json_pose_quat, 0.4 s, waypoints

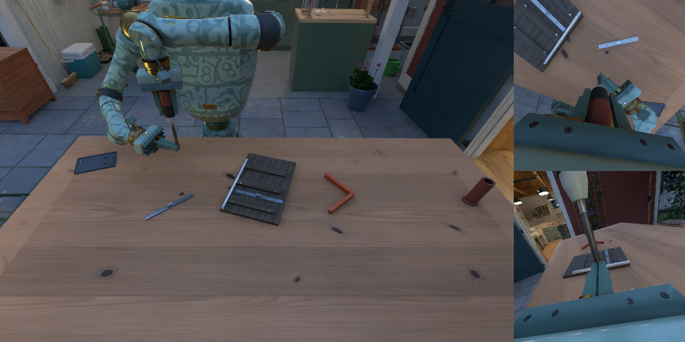R 445 -75 153, 27 96 -10, 96 -27 0, 1. L 448 -65 297, 1 0 -100, 24 -97 1, 32. Base. Camera 1119 200 690, -72 0 -69, -1 100 1
{"right": {"position": [0.445, -0.075, 0.153], "rotation": [0.406, -0.590, -0.448, -0.535], "gripper": 0.001}, "left": {"position": [0.448, -0.065, 0.297], "rotation": [0.003, 0.993, 0.120, 0.003], "gripper": 0.032}, "base": [0.000, 0.000, 0.000]}

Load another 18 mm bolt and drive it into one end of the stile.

{"right": {"gripper": 0.000}, "left": {"position": [0.450, -0.065, 0.298], "rotation": [-0.002, 0.998, 0.066, 0.002], "gripper": 0.022}}
